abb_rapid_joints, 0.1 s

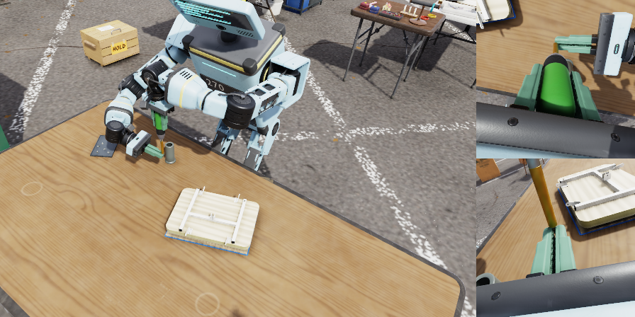R joints 66 34 -55 85 127 -67 95, 463 -46 129, -26 94 -23, 96 27 0, 3. L joints 119 6 -82 88 95 -99 83, 460 -36 279, 0 1 -100, 2 -100 -1, 33. Torso joints 430. Base. Camera 1232 803 1094, -64 -40 -65, -58 81 7
T_ROB_R: MoveAbsJ [66.2,33.6,-55.1,84.7,127.3,-67.3,95.0], vmax, fine, tool0;
T_ROB_R: g_MoveTo 2.8;
T_ROB_L: MoveAbsJ [118.8,6.3,-81.6,87.7,94.6,-99.2,83.0], vmax, fine, tool0;
T_ROB_L: g_MoveTo 32.8;
Set_torso [430.2];
Set_base [0.0,0.0,0.0];

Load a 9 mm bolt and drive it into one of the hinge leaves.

T_ROB_R: MoveAbsJ [65.1,32.9,-54.2,83.6,128.8,-67.9,93.4], vmax, fine, tool0;
T_ROB_R: g_MoveTo 5.9;
T_ROB_L: MoveAbsJ [118.6,6.4,-81.7,88.0,94.3,-99.0,83.1], vmax, fine, tool0;
T_ROB_L: g_MoveTo 22.7;
Set_base [0.0,0.1,0.0];
